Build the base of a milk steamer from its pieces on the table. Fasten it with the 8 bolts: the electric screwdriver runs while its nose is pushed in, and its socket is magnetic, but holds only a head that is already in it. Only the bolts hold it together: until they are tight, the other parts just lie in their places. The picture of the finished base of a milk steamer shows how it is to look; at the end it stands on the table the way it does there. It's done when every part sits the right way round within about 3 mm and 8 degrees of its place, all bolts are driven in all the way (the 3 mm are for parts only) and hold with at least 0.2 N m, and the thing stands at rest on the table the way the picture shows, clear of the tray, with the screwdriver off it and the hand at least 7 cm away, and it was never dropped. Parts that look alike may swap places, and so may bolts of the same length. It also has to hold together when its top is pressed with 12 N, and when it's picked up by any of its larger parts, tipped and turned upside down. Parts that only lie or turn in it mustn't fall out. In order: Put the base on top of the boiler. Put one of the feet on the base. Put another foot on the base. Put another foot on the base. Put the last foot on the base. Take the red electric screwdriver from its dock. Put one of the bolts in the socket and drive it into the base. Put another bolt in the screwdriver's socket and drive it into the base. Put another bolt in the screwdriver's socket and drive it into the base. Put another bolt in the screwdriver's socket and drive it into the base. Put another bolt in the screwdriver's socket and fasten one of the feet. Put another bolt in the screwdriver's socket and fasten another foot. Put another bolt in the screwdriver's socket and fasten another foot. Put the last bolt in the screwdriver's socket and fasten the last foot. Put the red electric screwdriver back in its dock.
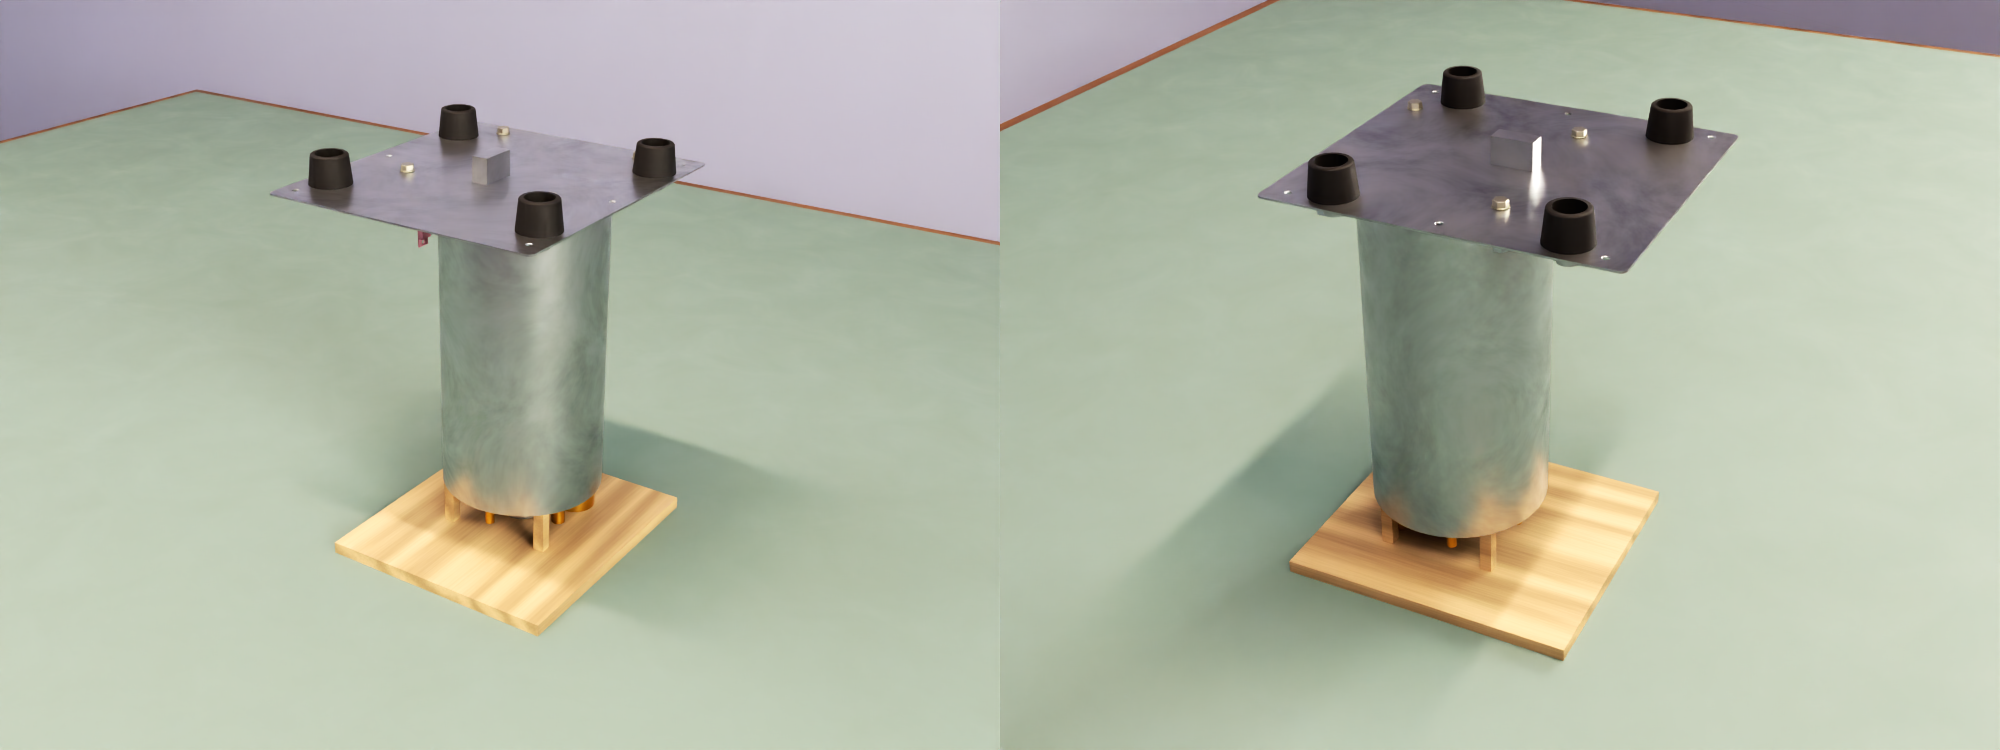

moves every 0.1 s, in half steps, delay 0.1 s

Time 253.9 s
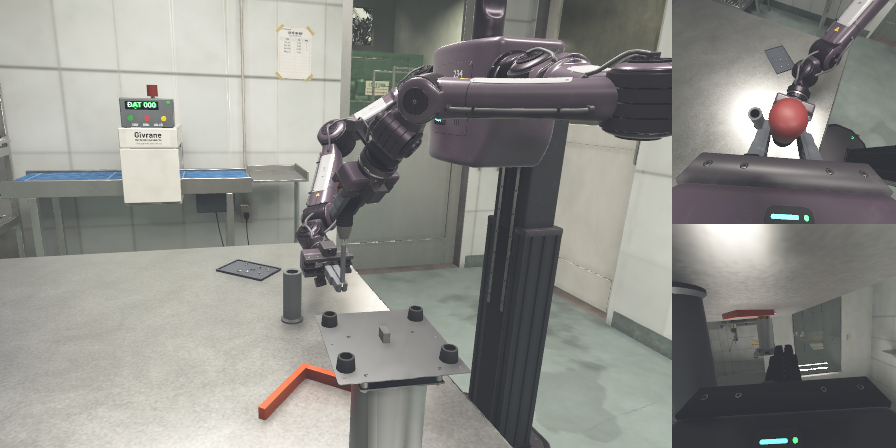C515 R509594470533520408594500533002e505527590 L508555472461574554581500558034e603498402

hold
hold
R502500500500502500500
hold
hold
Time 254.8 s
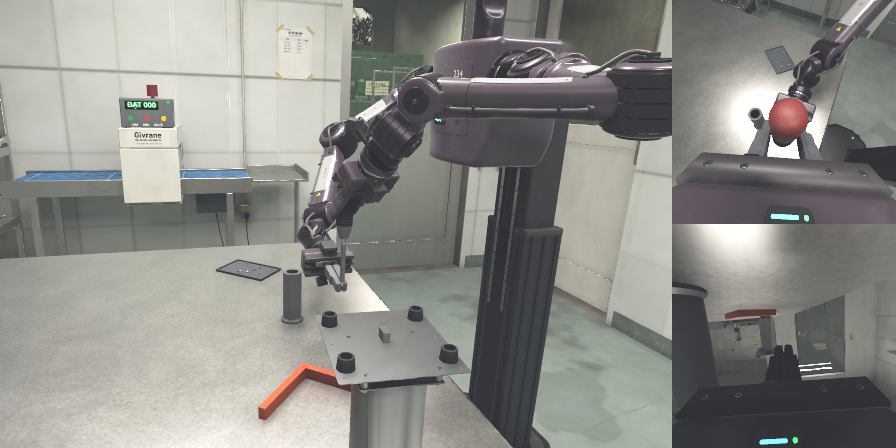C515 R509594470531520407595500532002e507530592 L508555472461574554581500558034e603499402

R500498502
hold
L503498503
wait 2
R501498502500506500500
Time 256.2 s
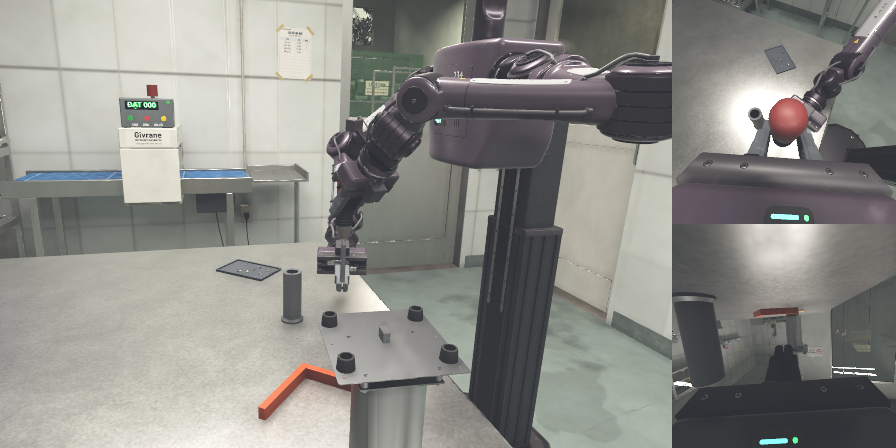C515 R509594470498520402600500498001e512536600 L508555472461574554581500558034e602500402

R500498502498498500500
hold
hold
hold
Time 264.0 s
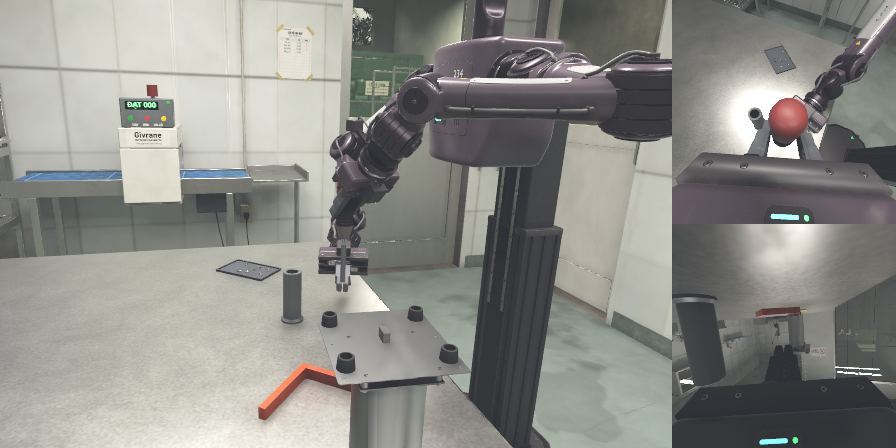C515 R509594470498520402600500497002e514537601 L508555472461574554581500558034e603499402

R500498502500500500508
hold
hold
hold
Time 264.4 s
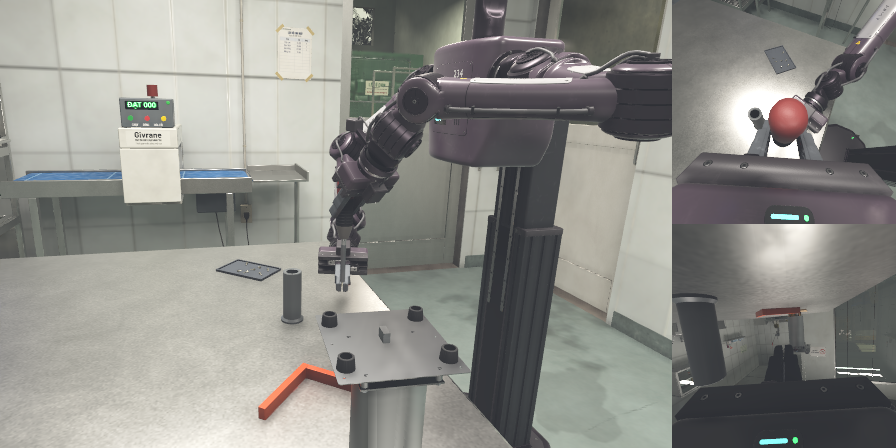C515 R509594470498520402600500497009e514537601 L508555472461575554581500558034e603499402

hold
hold
R502502507
R502508515
R499518529502500500500 L502494500
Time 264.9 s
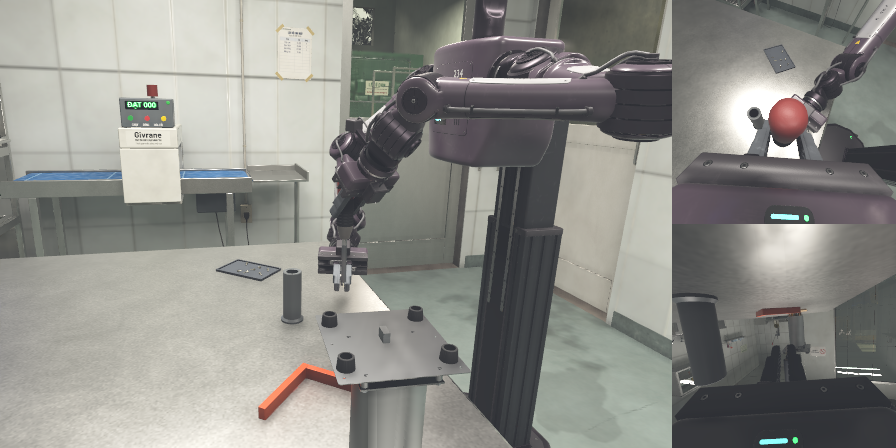C515 R509594470498520402600500497009e514537601 L508555472462575555581499558034e602499402

R494526542506498499500 L501494496
R478524554515496498500 L504488483500494502500
R458516564528492495500 L508478461500488502500
R441508572539490493500 L511468437500482500500
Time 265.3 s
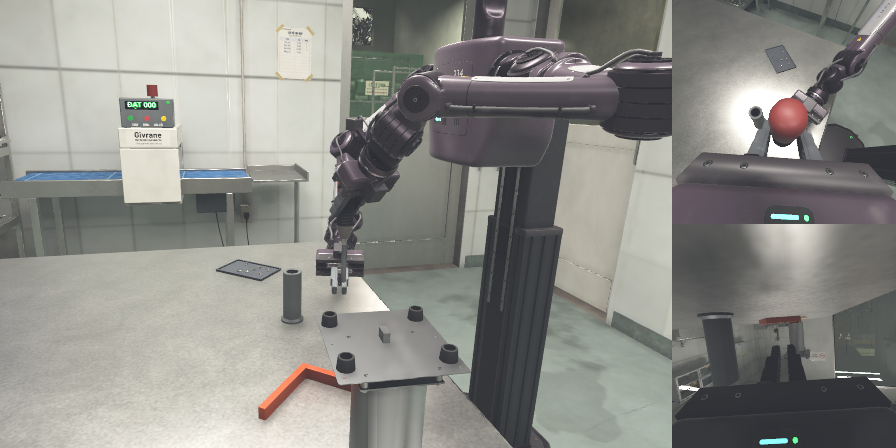C515 R506599478499526403600499499009e514535606 L508554470460574554580500559034e604498402

R433506578545490493500 L512462417500476500500
R427506579549494492500 L515460407500474500500
R423506578551498492500 L515456405500474500500
R423506578551504492500 L517456405500474500500
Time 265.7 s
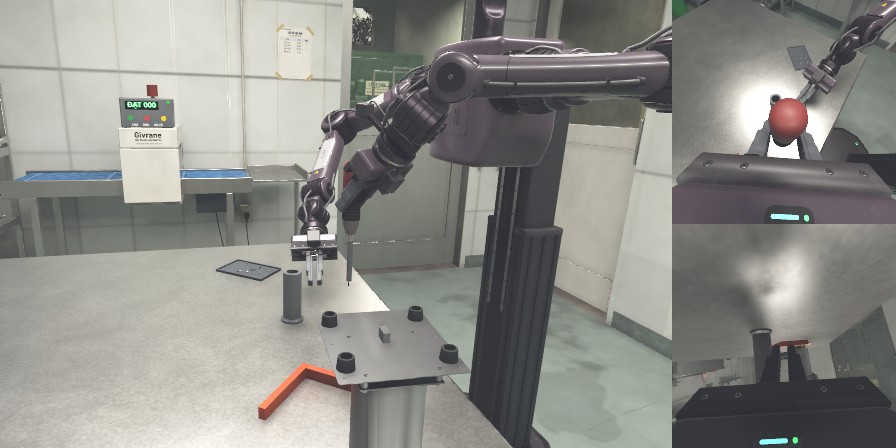C515 R492601494507555417600493504009e506519612 L510547453452574547569500572034e617489404

R421504579552508490500 L517456405500474500500
R418502581551514492500 L517454405500472500500
R416502580551518494500 L518454403500472502500
R416502580549524494500 L517452405500474502500
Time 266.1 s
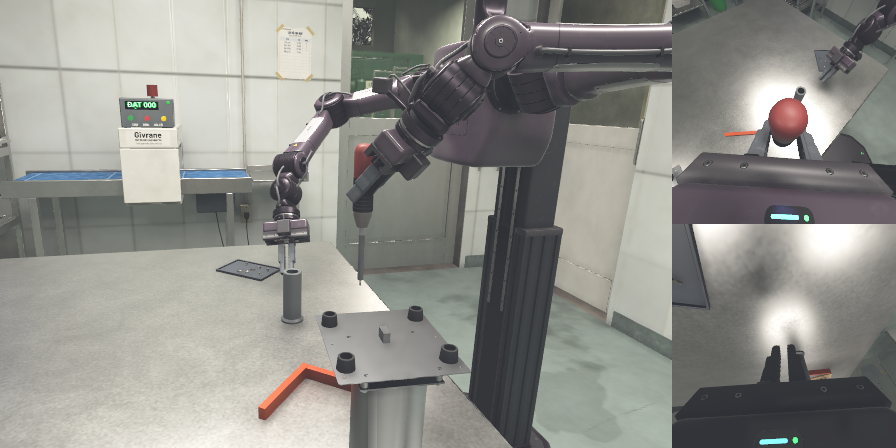C515 R474603511507582443599487493009e501506608 L514538431444574536553499585034e629481408

R418500583548528495500 L519452406498474500500
R420500583548532497500 L521454408498474500500
R419498579546536497500 L521454406500474500500e511500507
R427502571540534497500e490494415 L521456406500472500500
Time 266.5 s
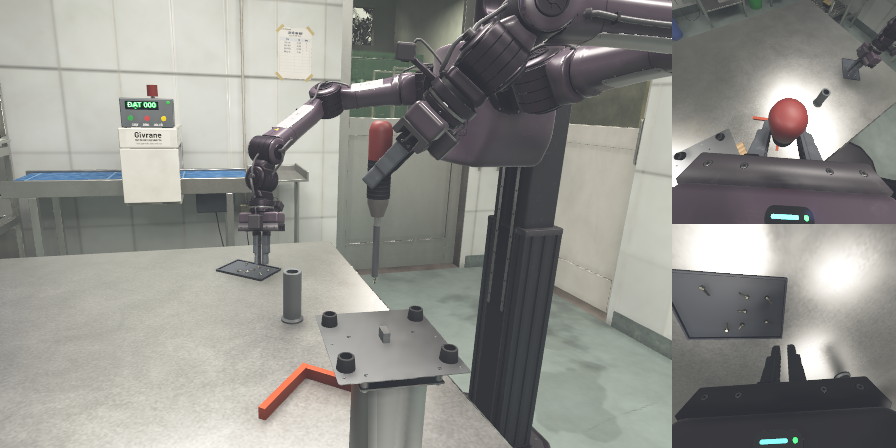C515 R456603529502597474594490469009e497500598 L518528410438574524535500594034e636477412

R442512560533528500500 L517460405500472500500
R463520542522520501500 L517468405500474502500
R485530521510510500500 L519482406500474502500
R496528507 L520494404498472500500
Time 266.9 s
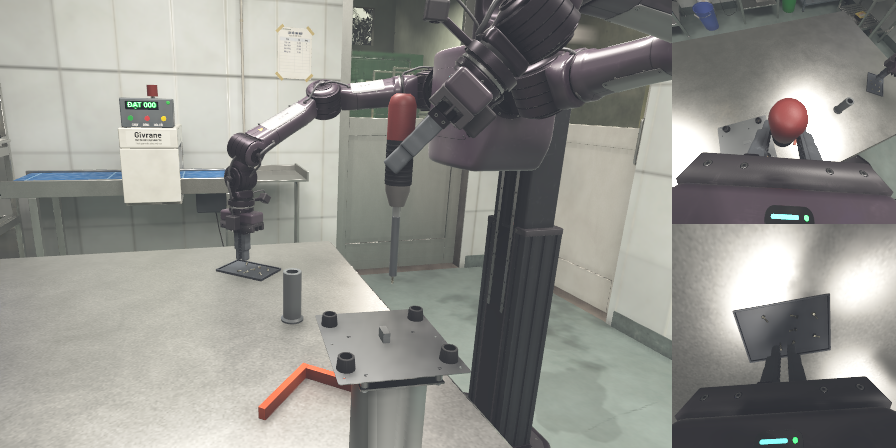C515 R443606541501600498585498448009e496501583 L522520388434574511515499599034e637478412

R501516502 L520502402498472500500
R504506501 L520508402500474500500
R504502501 L521508406500476500500
L519510424498480500500
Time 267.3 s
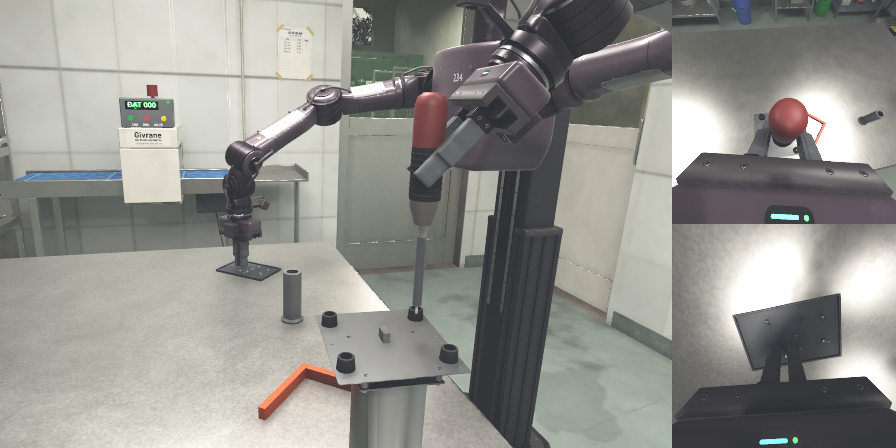C515 R442610542501600499585499447009e496504580 L526521366433575497495499600034e634478411

L514516450498486501500
L508518475500492502500
L506516493
L505510503
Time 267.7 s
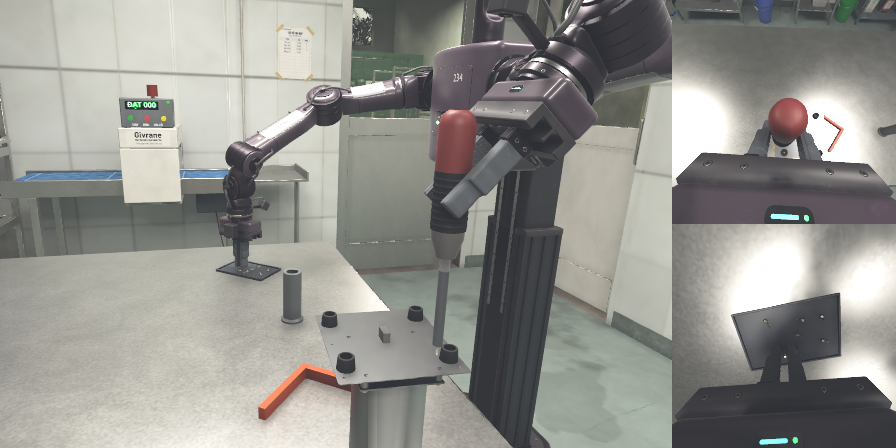C515 R442611542500600499585499447009e496504580 L528525353434574490484499599034e632479410

L505504505
hold
L503498503
hold
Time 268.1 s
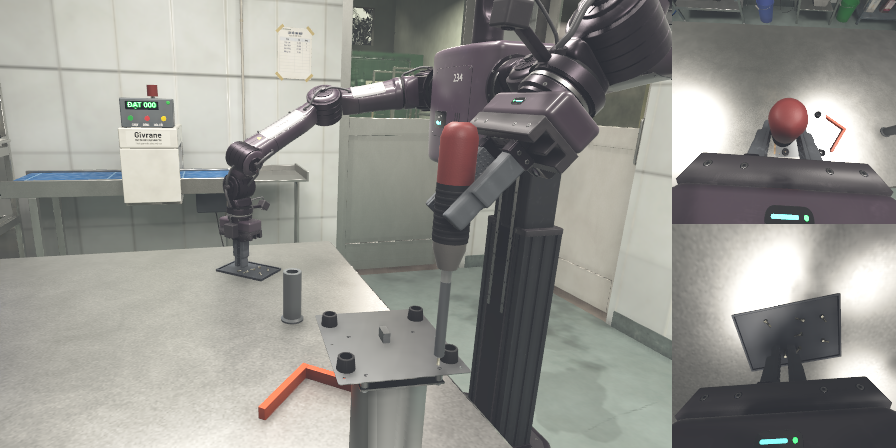C515 R442611542500600499585499447009e496504580 L529527352434574490484499599034e633479410

hold
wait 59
L505496505
hold
L505498503
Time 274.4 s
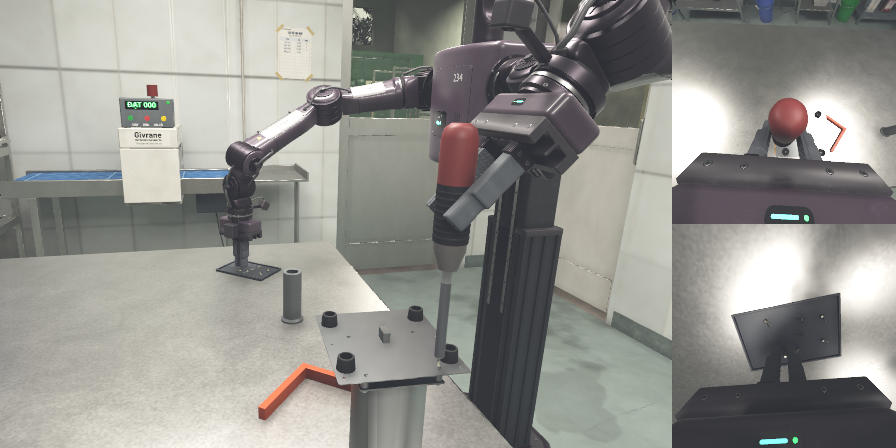C515 R442611542500600499585499447009e496504580 L529527352434574490484499599034e633479410

L503500503
L503500503
L503500505
L503500505
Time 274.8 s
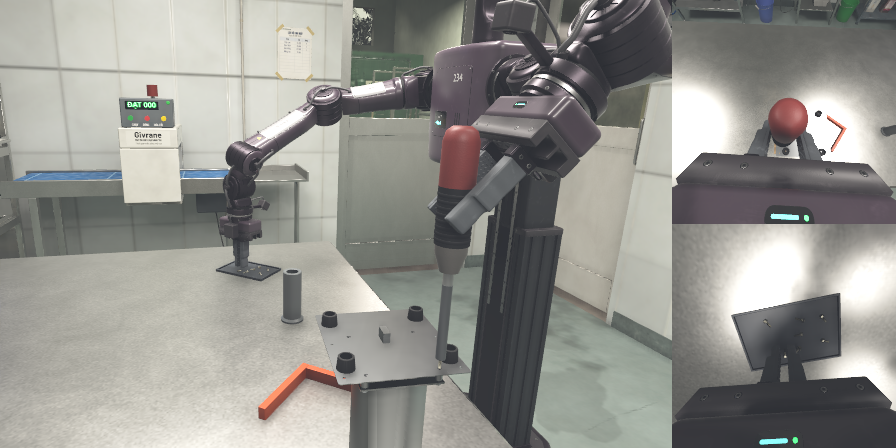C515 R442611542500600499585499447009e496504580 L529528352434574490484499599034e633479410

L501500504
L501500502
L501500502
L503500505
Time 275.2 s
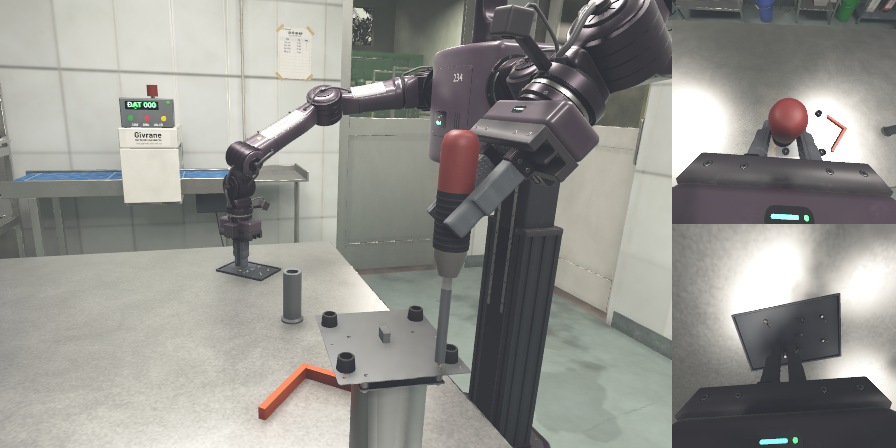C515 R442611542500600499585499447009e496504580 L529529352434574490484499599034e633479410

L503500505
hold
hold
hold
